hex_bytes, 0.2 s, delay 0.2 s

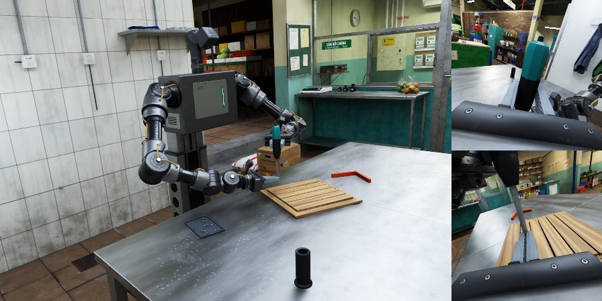R 178 493 1361, 94 11 32, 32 0 -95, 2. L 186 346 1357, -19 0 -98, -98 0 19, 32. Base. Camera 588, -2 25 97, 100 7 0

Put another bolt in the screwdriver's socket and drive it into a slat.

800800800800800800F82825809801800800800FEE800800800
